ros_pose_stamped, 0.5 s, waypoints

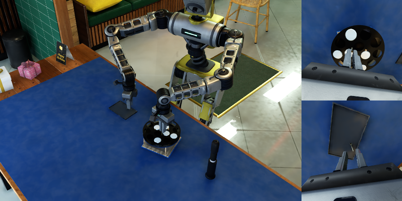R 408 -208 41, 0 0 -100, -93 -36 0, 26. L 543 104 124, 1 0 -100, -25 -97 0, 6. Base. Camera 1542 733 1280, -63 -44 -64, -57 82 -1
right_pose: {position: {x: 0.4083, y: -0.2078, z: 0.0407}, orientation: {x: 0.823, y: -0.568, z: 0.002, w: 0.001}}
right_gripper: {position: 0.0257}
left_pose: {position: {x: 0.5426, y: 0.1038, z: 0.1241}, orientation: {x: -0.992, y: 0.128, z: -0.003, w: 0.000}}
left_gripper: {position: 0.0060}
base: {forward: 0.0000, left: 0.0000, turn_left: 0.000}

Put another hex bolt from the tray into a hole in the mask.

right_pose: {position: {x: 0.4086, y: -0.2079, z: 0.0406}, orientation: {x: 0.823, y: -0.568, z: 0.002, w: 0.001}}
left_pose: {position: {x: 0.5428, y: 0.1027, z: 0.1202}, orientation: {x: -0.992, y: 0.127, z: -0.004, w: 0.000}}
left_gripper: {position: 0.0000}
